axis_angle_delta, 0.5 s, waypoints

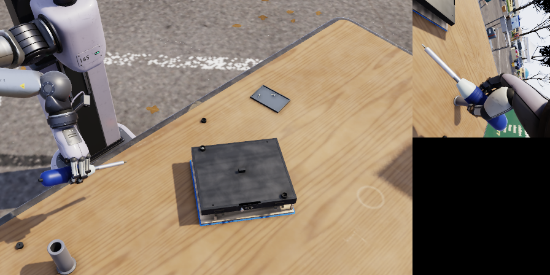R 513 -274 971, -1 -36 -93, 100 1 -2, 31, tips 14 18 104, 17 62 105, 3 62 105, -10 62 103. Base. Camera 1143 -439 1788, -47 44 -77, 67 75 1

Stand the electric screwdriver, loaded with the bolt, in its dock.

position: 1.6 -2.5 4.9; rotation: -1.00 0.01 -0.04 25.8; gripper: 1.6; thumb: 0.0 1.6 -0.4; index: 0.0 -1.0 -0.2; middle: 0.0 -0.3 0.0; ring: 0.0 -0.2 -0.1
base: 0.0 0.0 0.0
